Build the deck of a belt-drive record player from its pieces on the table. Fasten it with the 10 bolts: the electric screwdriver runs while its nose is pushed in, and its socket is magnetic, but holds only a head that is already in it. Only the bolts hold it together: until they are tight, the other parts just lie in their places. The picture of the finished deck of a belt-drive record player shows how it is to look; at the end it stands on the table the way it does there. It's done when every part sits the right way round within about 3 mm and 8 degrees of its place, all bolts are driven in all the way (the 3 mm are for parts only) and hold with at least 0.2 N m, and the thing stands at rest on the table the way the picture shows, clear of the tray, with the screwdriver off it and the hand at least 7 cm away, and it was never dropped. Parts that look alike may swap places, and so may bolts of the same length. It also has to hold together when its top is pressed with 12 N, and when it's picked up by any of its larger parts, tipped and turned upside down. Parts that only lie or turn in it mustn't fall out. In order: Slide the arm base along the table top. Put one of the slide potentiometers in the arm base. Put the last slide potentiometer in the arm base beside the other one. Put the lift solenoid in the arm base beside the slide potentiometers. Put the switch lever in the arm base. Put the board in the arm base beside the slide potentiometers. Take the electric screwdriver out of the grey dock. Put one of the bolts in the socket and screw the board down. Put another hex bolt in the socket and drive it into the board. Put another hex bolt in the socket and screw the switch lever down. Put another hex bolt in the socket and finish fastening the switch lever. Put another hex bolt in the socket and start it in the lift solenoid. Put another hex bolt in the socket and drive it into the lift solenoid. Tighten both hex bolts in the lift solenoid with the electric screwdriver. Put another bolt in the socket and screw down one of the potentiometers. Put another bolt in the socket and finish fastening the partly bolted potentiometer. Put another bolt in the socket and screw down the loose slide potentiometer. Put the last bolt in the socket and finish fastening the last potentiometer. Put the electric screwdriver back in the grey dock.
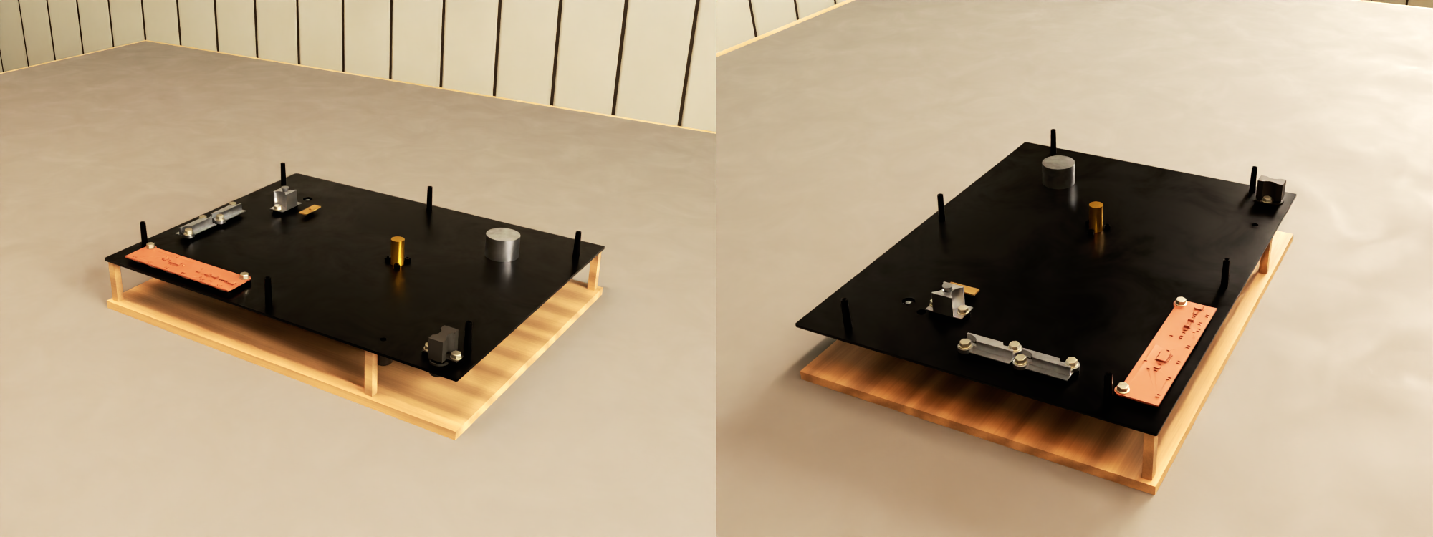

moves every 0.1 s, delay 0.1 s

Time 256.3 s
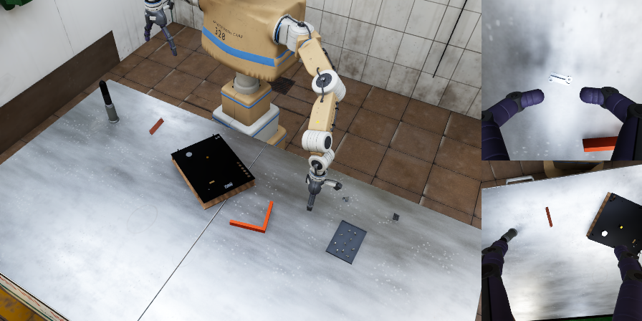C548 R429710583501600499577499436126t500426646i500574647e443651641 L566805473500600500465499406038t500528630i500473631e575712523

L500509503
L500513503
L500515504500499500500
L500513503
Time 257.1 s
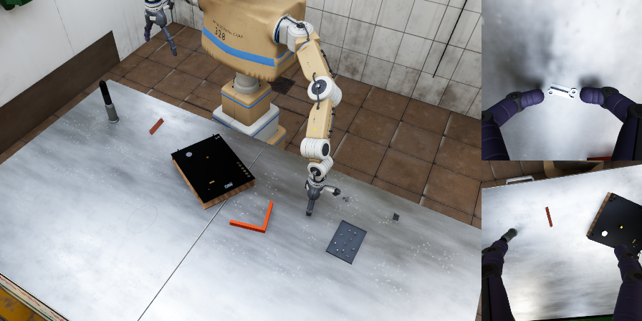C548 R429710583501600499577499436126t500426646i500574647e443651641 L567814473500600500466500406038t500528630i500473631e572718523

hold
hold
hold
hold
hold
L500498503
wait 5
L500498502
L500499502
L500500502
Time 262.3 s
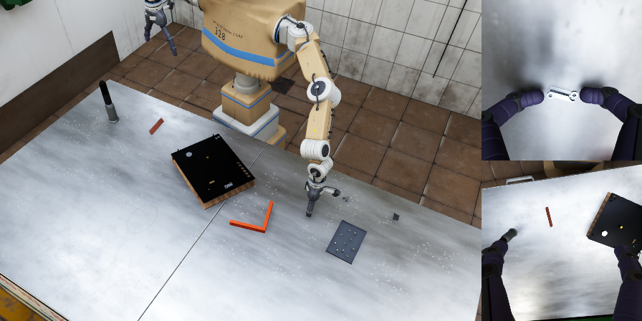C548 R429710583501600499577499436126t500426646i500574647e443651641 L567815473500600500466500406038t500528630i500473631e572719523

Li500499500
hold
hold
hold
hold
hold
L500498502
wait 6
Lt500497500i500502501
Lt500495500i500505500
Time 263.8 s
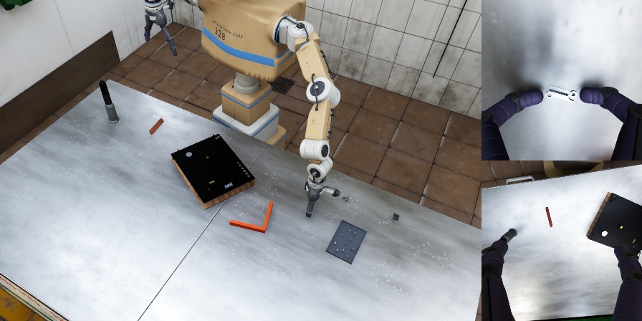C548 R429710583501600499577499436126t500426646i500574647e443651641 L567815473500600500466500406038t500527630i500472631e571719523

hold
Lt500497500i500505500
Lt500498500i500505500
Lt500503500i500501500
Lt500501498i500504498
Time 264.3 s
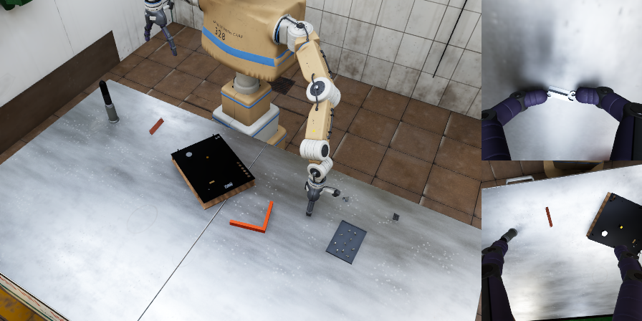C548 R429710584501600499577499436126t500426646i500574647e443651641 L567815473500600500466500406030t500523631i500477631e571719523

Lt500499498i500505497
Lt500496499i500506498
Li500506498
Lt500495499i500507498
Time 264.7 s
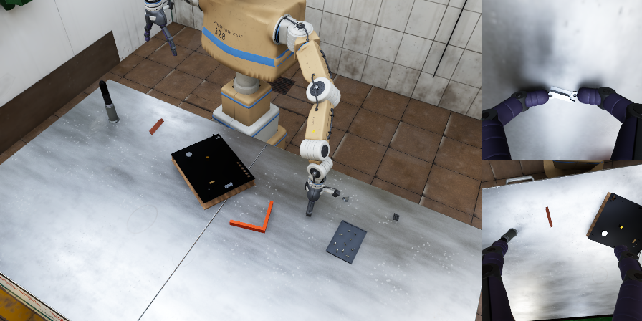C548 R429710583501600499577499436126t500426646i500574647e443651641 L567815473500600500466500406029t500524630i500478630e571719523

Lt500495498i500508497
hold
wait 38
L500493503
L499484503t500494497
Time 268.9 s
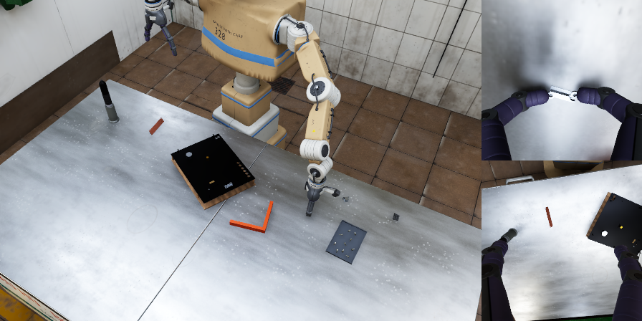C548 R429710583501600499577499436126t500426646i500574647e443651641 L567815473500600500466500406029t500524630i500478630e572718523

L499473502
L500462503
L497458505i500508497
L491458506500501500500t500495498
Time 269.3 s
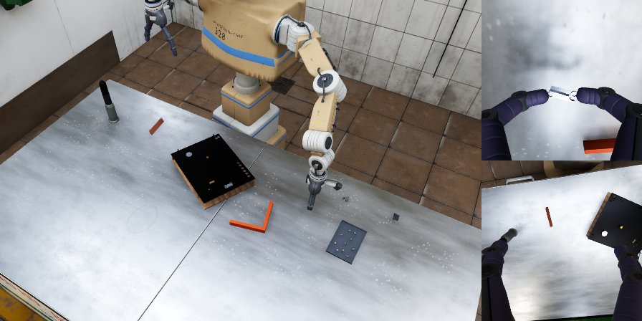C548 R429710583501600499577499436126t500426646i500574647e443651641 L566801473500600499466499406029t500524630i500478631e577709524

L483466507501503500500
L474476509501504500500
L465486512501504500500
L458493516500505500500
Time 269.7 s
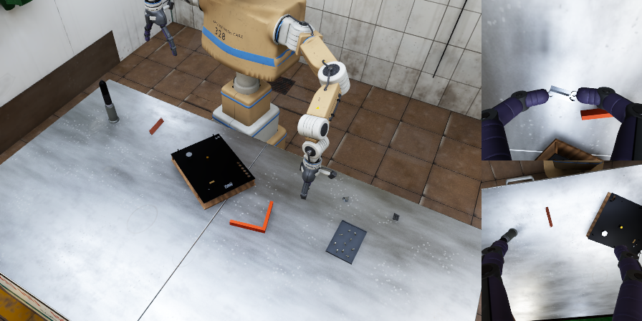C548 R429710583501600499577499436126t500426646i500574647e443651641 L556791476499600499461499408029t500524630i500478631e577704524

L455497517500506500500
L454498517500506500500
L453499516500506500500
L453499515500506500500
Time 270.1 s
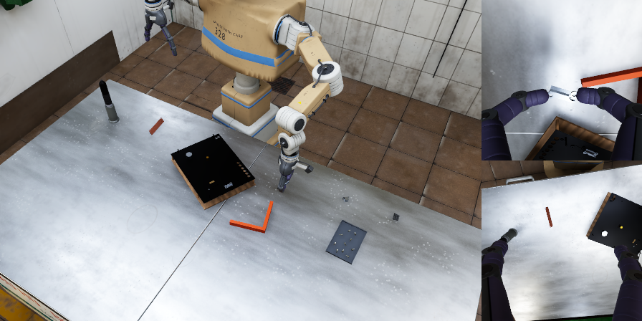C548 R429710583501600499577499436126t500426646i500574647e443651641 L537791483500600499453499412029t500524630i500478631e570703522

L453499515501506500500
L455498516500506500500
L456498515500506501500e467497499
L456498514500507501500
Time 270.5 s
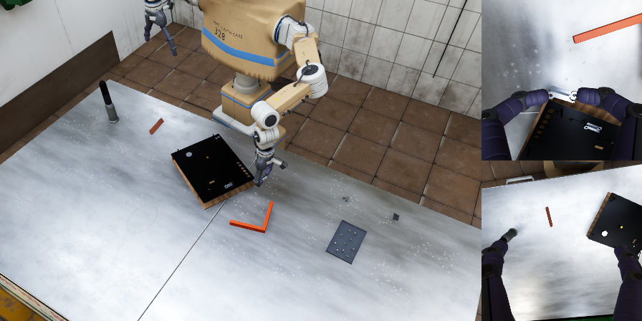C548 R429710583501600499577499436126t500426646i500574647e443651641 L517791489500600499446500416029t500524630i500478631e557703521

L457501513500506500500
L460505513500505500500
L468510511500504500500
L479517507499503501500
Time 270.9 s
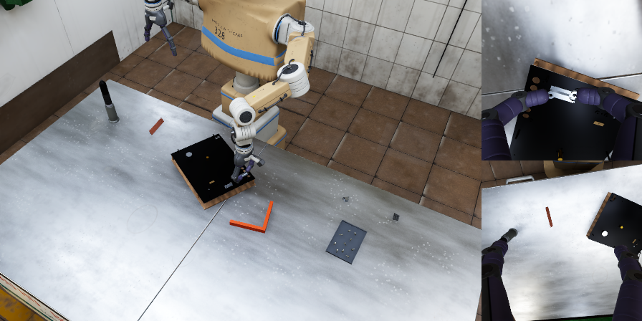C548 R429710583501600499577499436126t500426646i500574647e443650641 L500793494501600500439500421029t500524630i500478631e542704523

L489520504499502501500
L495518502
L498511502500500500500
L500504502
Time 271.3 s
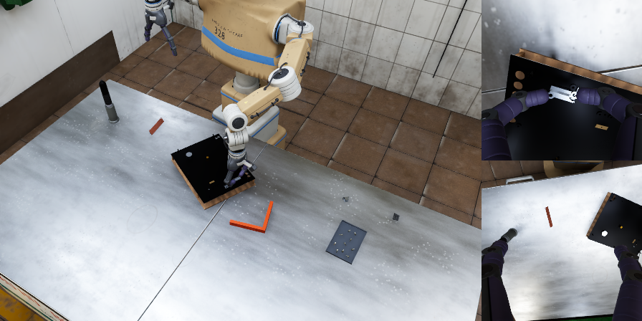C548 R429710583501600499577499436126t500426646i500574647e443650641 L497801495500600500438500422029t500524630i500478631e538709524

hold
hold
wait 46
Li500508496
hold
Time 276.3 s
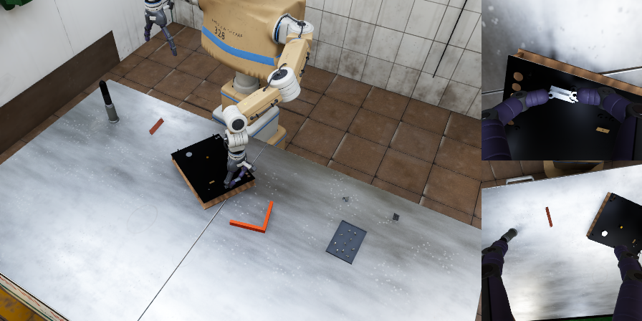C548 R429710583501600499577499436126t500426646i500574647e443650641 L497802495500600499438500422029t500524630i500478631e538709524

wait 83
Li500508497
hold
hold
hold
hold
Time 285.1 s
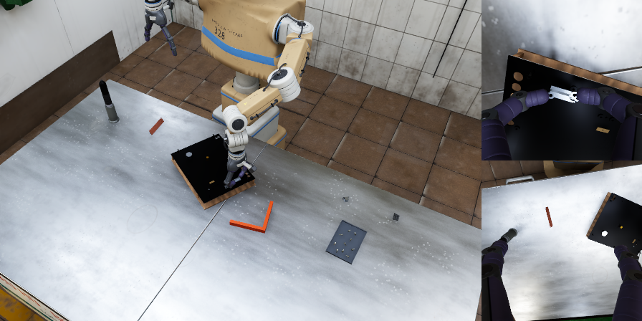C548 R429710583501600499577499436126t500426646i500574647e443650641 L497802495500600499438500422029t500524630i500478631e538709524

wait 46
L500499502
L500502502
L500504502
L500503502
hold
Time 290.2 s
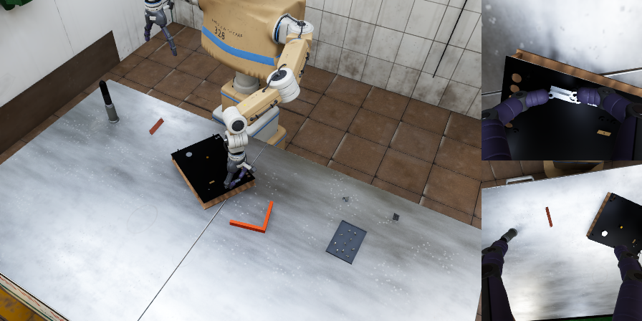C548 R429710583501600499577499436126t500426646i500574647e443650641 L497803495500600500438500422029t500524630i500478631e537711524

L500498502500499500500
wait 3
Li500508496
hold
hold
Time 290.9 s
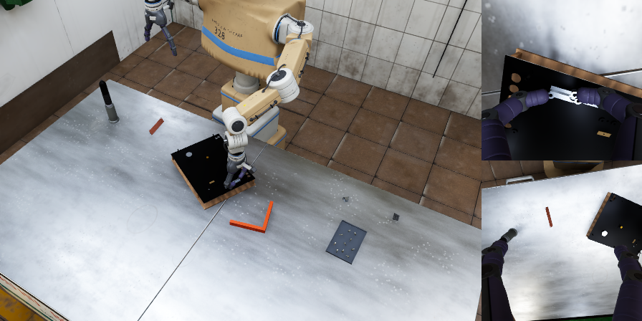C548 R429710583501600499577499436126t500426646i500574647e443650641 L497803495500600500438500421029t500524630i500478631e537711524

hold
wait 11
L501499501
L501500501
hold
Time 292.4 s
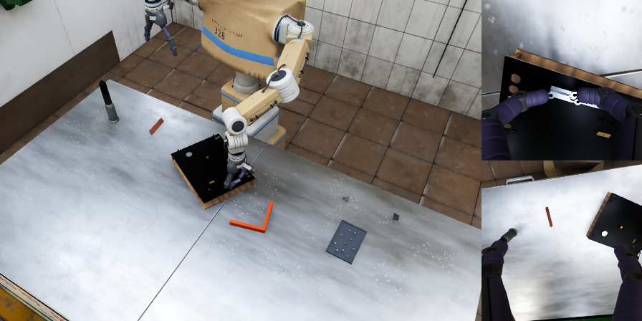C548 R429710583501600499577499436126t500426646i500574647e443650641 L497804495500600500438500421029t500524630i500478631e537711524

L500499503
L499499503
L499500503
hold
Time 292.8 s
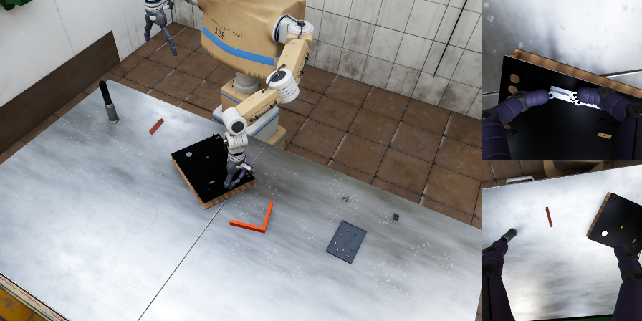C548 R429710583501600499577499436126t500426646i500574647e443650641 L497804495500600500438500421029t500524630i500478630e537711524

hold
Li500508497
hold
L500499502
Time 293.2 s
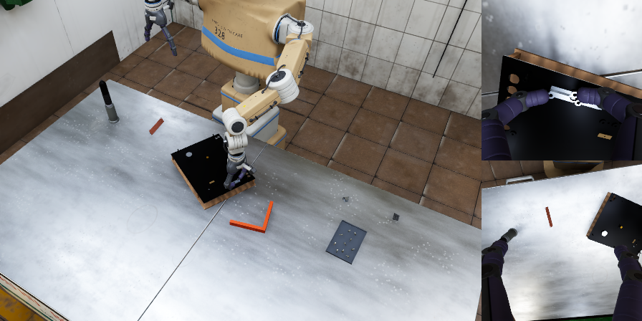C548 R429710583501600499577499436126t500426646i500574647e443650641 L497804495500600500438500421029t500524630i500478630e537711524

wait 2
L500499503
hold
L500499502
L500500502
